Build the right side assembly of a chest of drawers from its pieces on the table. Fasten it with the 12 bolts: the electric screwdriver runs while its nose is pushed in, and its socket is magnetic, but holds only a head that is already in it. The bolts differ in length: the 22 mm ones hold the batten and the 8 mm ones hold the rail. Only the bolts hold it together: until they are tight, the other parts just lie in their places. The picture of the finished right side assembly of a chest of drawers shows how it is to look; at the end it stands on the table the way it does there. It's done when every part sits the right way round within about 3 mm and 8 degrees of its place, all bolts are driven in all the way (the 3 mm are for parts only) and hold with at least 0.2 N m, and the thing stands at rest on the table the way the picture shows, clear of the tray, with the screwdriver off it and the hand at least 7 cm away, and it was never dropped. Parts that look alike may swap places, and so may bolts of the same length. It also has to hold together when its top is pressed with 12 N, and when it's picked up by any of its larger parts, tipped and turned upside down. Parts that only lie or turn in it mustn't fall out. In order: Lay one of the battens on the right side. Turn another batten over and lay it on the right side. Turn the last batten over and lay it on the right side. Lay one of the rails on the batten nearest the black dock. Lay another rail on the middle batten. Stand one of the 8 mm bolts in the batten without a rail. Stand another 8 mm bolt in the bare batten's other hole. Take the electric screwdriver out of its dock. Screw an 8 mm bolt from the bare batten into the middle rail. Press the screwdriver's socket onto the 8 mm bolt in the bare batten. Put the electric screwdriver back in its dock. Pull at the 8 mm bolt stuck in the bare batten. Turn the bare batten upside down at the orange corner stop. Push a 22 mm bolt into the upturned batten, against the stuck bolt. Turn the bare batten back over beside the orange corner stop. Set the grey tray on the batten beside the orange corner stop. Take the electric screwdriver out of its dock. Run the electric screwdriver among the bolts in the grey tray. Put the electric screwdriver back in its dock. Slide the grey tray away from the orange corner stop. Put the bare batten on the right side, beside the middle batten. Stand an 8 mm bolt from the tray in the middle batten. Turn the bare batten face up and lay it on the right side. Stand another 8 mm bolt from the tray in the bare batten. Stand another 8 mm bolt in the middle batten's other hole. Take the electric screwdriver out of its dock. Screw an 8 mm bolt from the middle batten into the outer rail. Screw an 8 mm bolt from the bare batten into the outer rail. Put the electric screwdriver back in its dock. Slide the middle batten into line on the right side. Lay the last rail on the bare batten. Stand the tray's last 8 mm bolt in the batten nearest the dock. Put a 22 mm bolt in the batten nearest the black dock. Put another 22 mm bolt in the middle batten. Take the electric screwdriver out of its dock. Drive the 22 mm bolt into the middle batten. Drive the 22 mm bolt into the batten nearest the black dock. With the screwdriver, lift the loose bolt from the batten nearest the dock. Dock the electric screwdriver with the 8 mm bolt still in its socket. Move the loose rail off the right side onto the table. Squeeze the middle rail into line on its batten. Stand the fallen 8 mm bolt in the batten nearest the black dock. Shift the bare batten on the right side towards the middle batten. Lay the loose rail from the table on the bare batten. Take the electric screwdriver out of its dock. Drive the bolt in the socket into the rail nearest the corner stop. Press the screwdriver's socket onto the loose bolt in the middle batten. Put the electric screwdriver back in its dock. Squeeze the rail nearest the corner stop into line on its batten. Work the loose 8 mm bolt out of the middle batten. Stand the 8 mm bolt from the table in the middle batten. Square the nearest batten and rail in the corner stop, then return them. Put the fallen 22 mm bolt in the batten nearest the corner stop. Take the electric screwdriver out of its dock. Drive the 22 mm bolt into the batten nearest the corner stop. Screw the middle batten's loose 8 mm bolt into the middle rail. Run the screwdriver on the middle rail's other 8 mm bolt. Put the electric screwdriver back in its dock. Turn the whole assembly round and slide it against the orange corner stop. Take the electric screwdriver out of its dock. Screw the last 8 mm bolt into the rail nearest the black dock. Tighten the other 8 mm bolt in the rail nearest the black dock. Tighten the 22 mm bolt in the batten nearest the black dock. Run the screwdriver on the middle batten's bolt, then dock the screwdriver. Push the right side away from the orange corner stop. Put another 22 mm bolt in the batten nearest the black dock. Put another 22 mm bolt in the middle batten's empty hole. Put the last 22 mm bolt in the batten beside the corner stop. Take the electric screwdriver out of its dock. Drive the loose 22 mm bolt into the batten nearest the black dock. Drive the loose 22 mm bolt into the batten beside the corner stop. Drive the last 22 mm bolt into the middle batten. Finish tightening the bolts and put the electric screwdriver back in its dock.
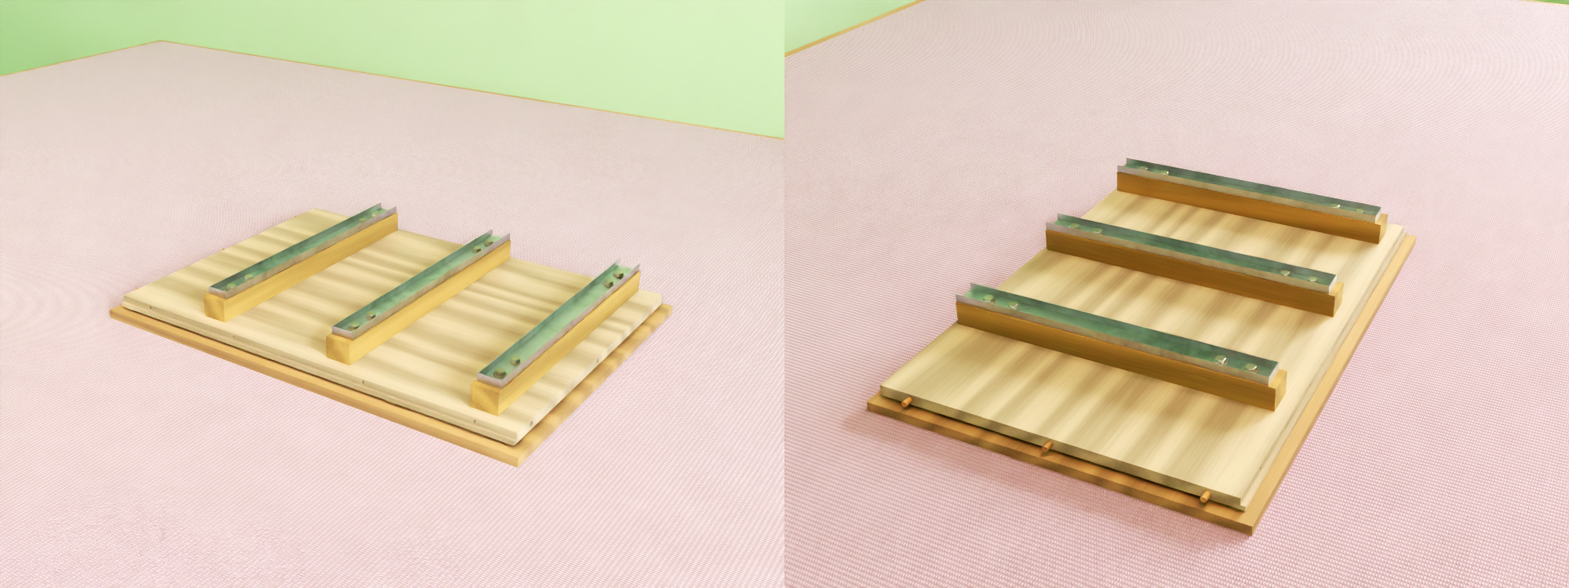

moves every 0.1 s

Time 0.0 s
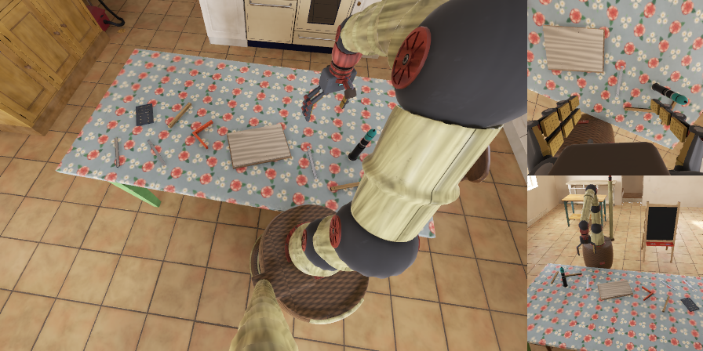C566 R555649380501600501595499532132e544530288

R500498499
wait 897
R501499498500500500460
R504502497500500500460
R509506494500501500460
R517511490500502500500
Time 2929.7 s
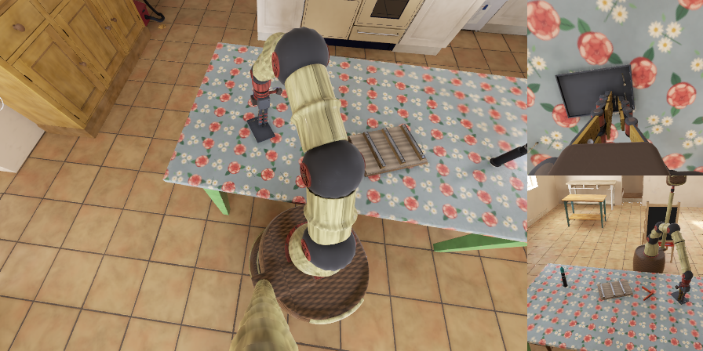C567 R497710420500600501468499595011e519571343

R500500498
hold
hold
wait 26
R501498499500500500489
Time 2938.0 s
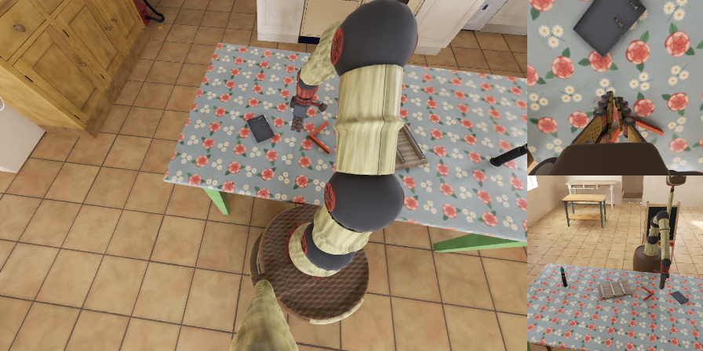C566 R540694396499600502538499593006e540550323

R547500474499523499500
R548499474499522499500
R548499473499522499500
R545500474500521499500
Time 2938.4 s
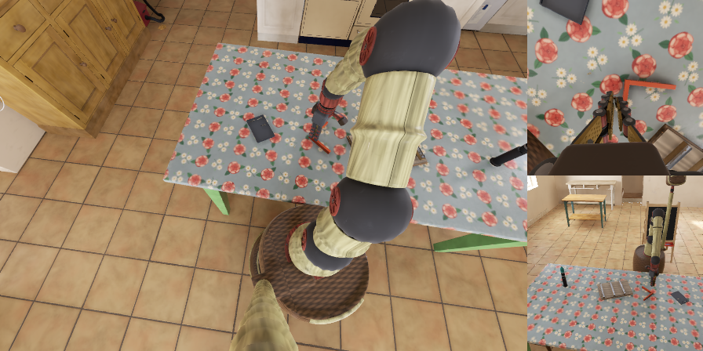C566 R561695385499600501566499575006e549547317

R541503477500519499500
R533507482500515499500
R525511487499511499500
R514513492499506499500
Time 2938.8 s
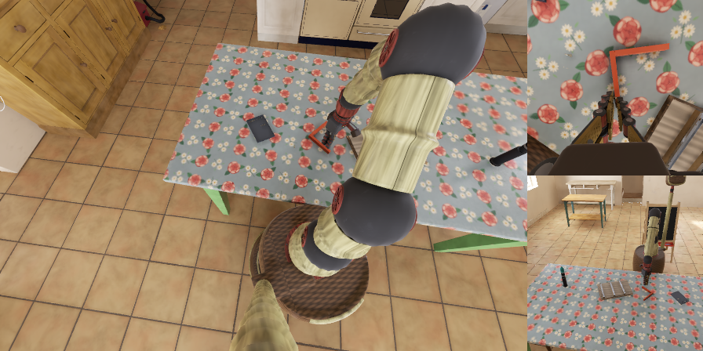C566 R574699379500600501580500560006e556547315

R505514496500503499500
R500511498
R499506499
R499502499
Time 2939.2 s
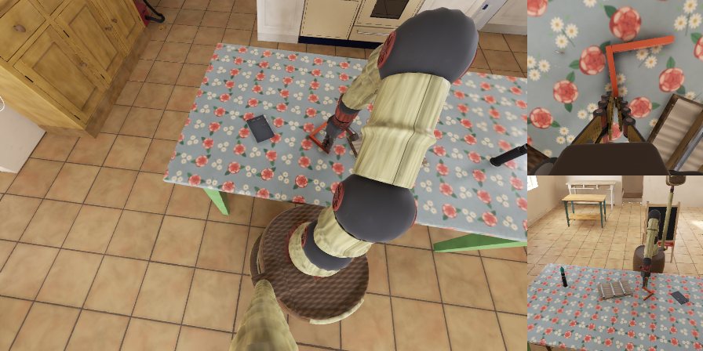C566 R575704378501600501581499559006e557550318

R499501499
hold
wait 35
R500499499
R499500498
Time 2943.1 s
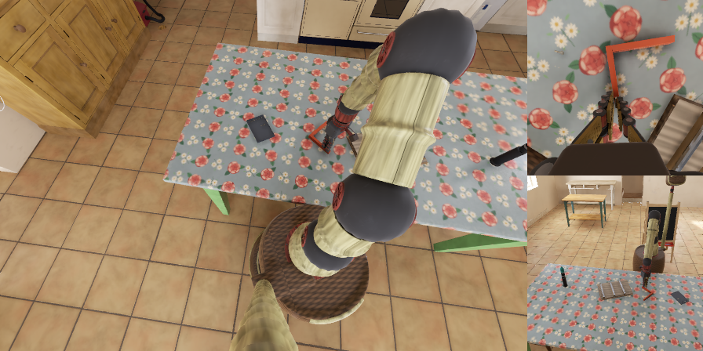C566 R574704378500600501581499559006e557550318

R499502498
R500503499
R501503499
R500501499
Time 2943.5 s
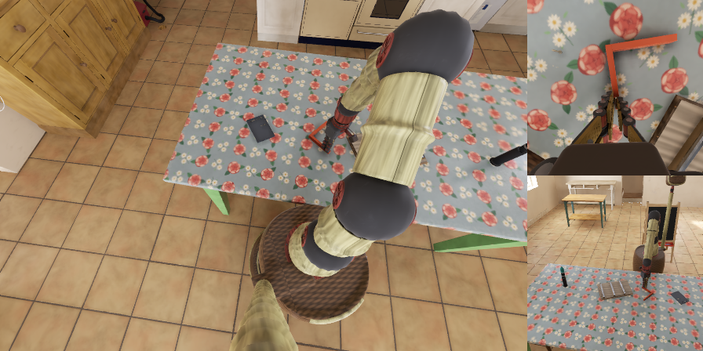C566 R575706378500600501581499559006e558551319

R500500499
R499499499500500500514
R499499499500500500506
hold
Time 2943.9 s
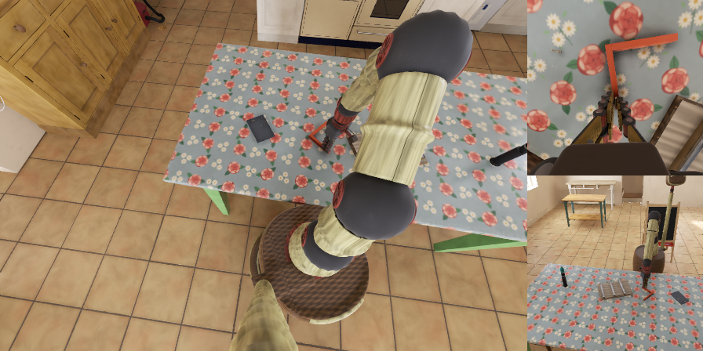C566 R575706378500600501581499559006e558551320

hold
hold
R500498499
hold
R500497499
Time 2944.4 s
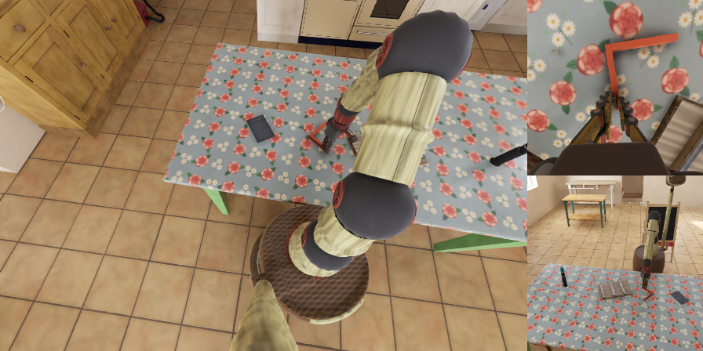C566 R575706378500600501581499559012e558551320

R499496499
R499495499498499498500
R499494500494499496500
R498493501490498492500
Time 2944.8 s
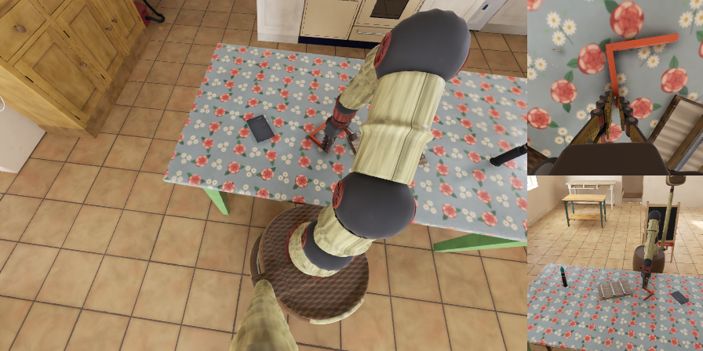C566 R574705378503600497580499560012e556551321

R497493502486497489500
R497494502481497486500
R497496503478497483500
R497498504478496481500
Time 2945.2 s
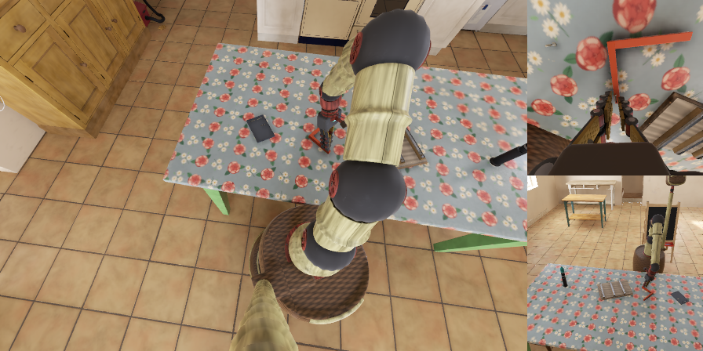C566 R574703379519595477578500562012e550558332

R497499502478496480500
R497500501478497480500
R497501501478497480500
R497502501478498480500
